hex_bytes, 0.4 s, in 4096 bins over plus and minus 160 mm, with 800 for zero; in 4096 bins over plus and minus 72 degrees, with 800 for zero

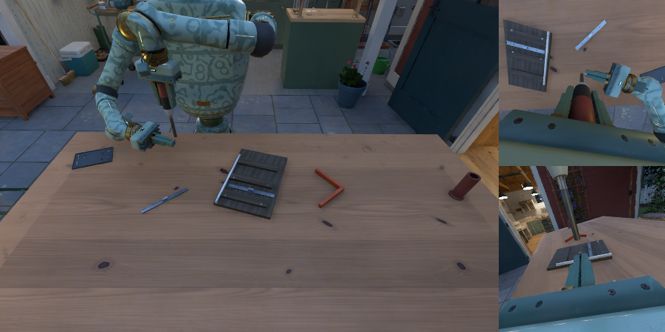R -270 537 676, 96 9 -27, -27 0 -96, 2. L -247 373 667, 0 100 0, -96 0 27, 32. Base. Camera 690, 1 69 72, 100 -1 0

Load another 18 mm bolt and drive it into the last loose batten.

800800800800800800FF37F780E803800800800CDA800800800
